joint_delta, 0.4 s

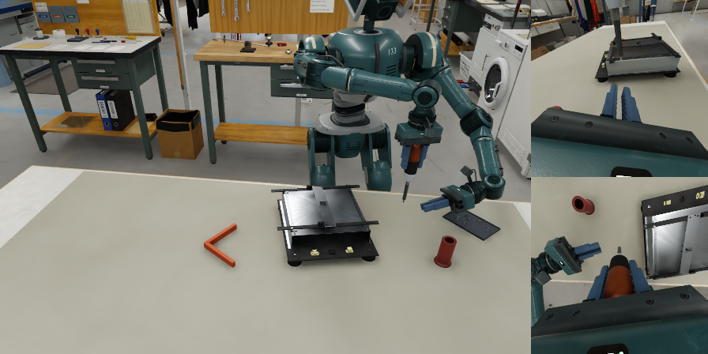R joints 100 8 -98 63 -77 88 55, 543 -15 268, -1 0 -100, 0 -100 0, 34. L joints 49 26 -58 53 134 -66 62, 548 60 110, 1 -96 -26, -95 8 -32, 10. Torso joints 414. Base. Camera 1438 -528 822, -84 9 -53, 11 99 -2

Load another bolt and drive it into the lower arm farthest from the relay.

R522672499717494494543466 L512576488608351531296501 B500500500
